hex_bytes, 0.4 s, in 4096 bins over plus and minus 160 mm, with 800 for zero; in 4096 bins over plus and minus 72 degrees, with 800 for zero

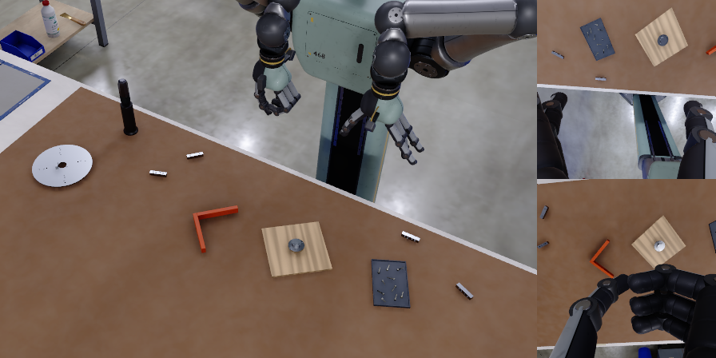R 30 1072 1244, 0 100 0, 87 0 -49, 0, tips 0 -4 147, 23 11 110, 0 11 110, -23 11 110. L 267 1027 1085, 0 100 0, -87 0 48, 126, tips 0 76 145, 23 -99 132, 0 -74 147, -23 -99 132. Base. Camera 1477, 2 73 68, 100 -2 0

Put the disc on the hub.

7FF8147FF800800800FF180080C7F78007FF7F48007FF7F48007FF7F48007EB804800800800000800800800800800800800800800800800800800776801
